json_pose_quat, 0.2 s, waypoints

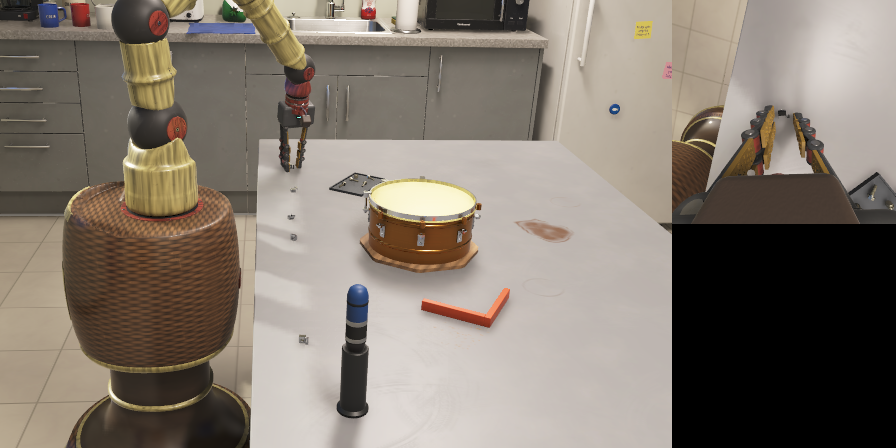R 335 418 25, -6 19 -98, 95 32 1, 27. Base. Camera 264 -1623 694, 9 92 -39, 100 -8 3
{"arm": {"position": [0.335, 0.418, 0.025], "rotation": [0.079, -0.581, -0.808, -0.062], "gripper": 0.027}, "base": [0.000, 0.000, 0.000]}

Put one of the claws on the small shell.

{"arm": {"position": [0.335, 0.418, 0.024], "gripper": 0.000}}
